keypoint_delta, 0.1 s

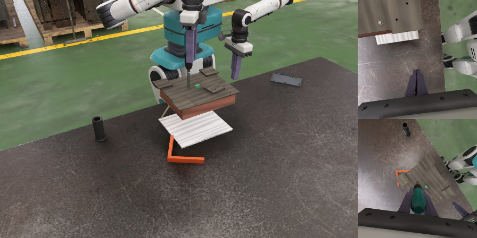R 41 468 996, 0 100 -1, 27 1 96, 27. L 246 672 1234, 0 100 0, -48 0 88, 2. Base. Camera 802, 0 59 81, 100 0 0

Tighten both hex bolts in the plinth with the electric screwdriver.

R500499500503500510497500491 L500500500502500496498500504 B500500500
